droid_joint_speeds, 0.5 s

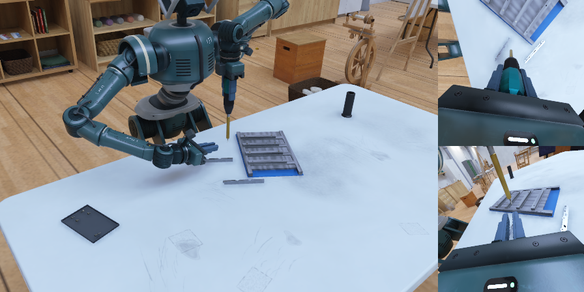R joints 40 62 -64 103 -28 51 -93, 390 -118 857, -3 98 -17, 100 1 -10, 9. L joints 130 3 -108 87 -49 80 -25, 391 -57 1039, 1 0 -100, 99 -16 1, 33. Torso joints 316. Base. Camera 1356 -873 1575, -67 54 -50, 62 79 3

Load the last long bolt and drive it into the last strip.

[0.26, 0.25, -0.14, -0.01, -0.13, 0.13, 0.80, 0.92, -0.14, 0.36, -0.19, -0.05, -0.18, 0.03, -0.40, 1.00, -0.003, 0.000, 0.000, 0.000]
